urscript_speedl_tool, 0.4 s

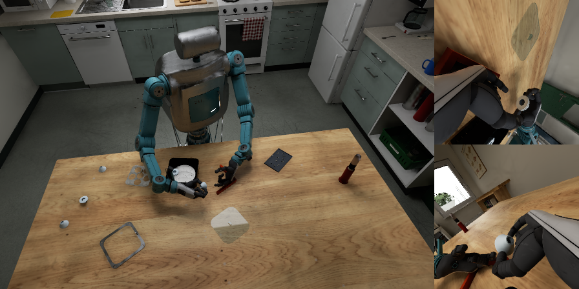R -87 1051 668, 81 30 51, 53 0 -85, 22, tips 17 21 107, 17 71 107, 7 45 63. L -28 1054 714, -80 -34 -50, 7 -87 49, 38, tips 15 -10 125, 15 -83 126, 6 -44 75. Base. Camera 1902, -2 75 67, 100 3 0

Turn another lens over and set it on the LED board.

speedl(in_tool([0.027, -0.015, 0.039, -0.01, 0.26, -0.01]), a=5) # right
rq_move(236) # right
set_thumb([0.000, 0.000, 0.000]) # right
set_index([0.000, 0.000, 0.000]) # right
set_middle([0.000, 0.000, 0.000]) # right
speedl(in_tool([-0.007, -0.013, 0.044, 0.00, 0.00, 0.00]), a=5) # left
rq_move(155) # left
set_thumb([0.000, 0.000, 0.000]) # left
set_index([0.000, 0.000, 0.000]) # left
set_middle([0.000, 0.000, 0.000]) # left
set_base([0.000, 0.000, 0.000])
